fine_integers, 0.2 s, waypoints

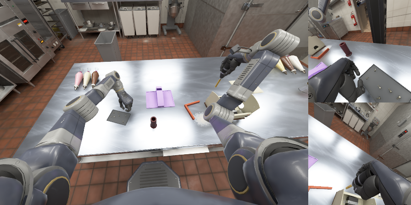R 555 -433 314, 5 1 -100, 99 -14 5, 26, tips 15 28 123, 23 68 125, 6 71 125, -10 43 56, -21 42 51. L 510 169 52, -24 17 -96, 61 79 -2, 3, tips 17 -34 107, 18 -60 108, 6 -43 74, -10 -41 66, -22 -39 60. Base. Camera 109 -7 672, 59 -4 -81, -7 -100 0
55492,-43257,31396,23529,20356,683,2605,1500,2829,12348,2327,6779,12502,596,7089,12458,-984,4304,5563,-2146,4151,5100,51044,16923,5193,-9273,-26975,-1173,340,1705,-3357,10655,1801,-6049,10785,587,-4346,7445,-996,-4055,6562,-2168,-3897,5956,0,0,0

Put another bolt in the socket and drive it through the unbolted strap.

54081,-47383,31020,23681,20123,642,1103,1764,5819,11146,2098,5545,12113,610,5410,11854,-1076,4267,5598,-2088,4081,5134,50530,17966,4422,-13740,-25590,-1537,546,1709,-3176,10664,1759,-6178,10787,576,-4342,7450,-1002,-4126,6511,-2157,-3884,5952,-1,-1,1
